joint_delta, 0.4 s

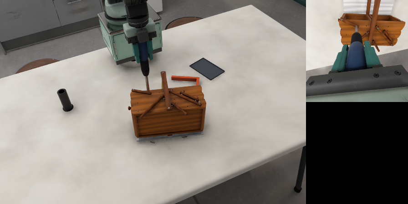R joints 6 20 -3 106 2 50 -5, 460 -94 332, 9 0 -100, 9 100 1, 35. Camera 1240 -337 920, -67 22 -70, 39 92 -8

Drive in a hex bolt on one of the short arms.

R501503501495503508498466
